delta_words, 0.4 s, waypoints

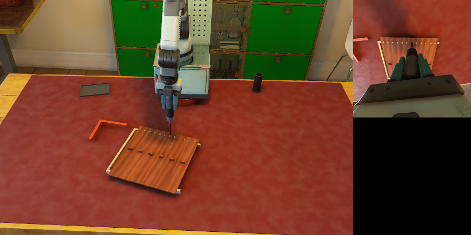R -33 930 1188, -1 100 -1, 99 1 -14, 34. Camera 1129, 0 64 77, 100 1 0

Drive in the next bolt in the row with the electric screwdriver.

R left 1 down 2 close 33
